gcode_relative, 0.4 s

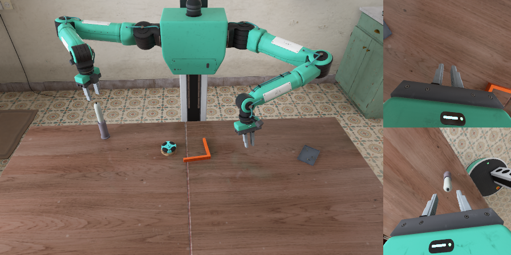R 370 -470 266, 0 0 -100, -90 43 0, 48. L 525 255 98, 22 17 -96, 28 -95 -10, 19. Base. Camera 1443 -4 989, -76 -1 -65, 0 100 0

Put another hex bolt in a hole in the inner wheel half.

T1 G91 G1 X-0.1 Y0.4 Z0.2
T2 G91 G1 X-0.8 Y82.4 Z-4.5 A1.6 B-6.3 C0.4 S19.0
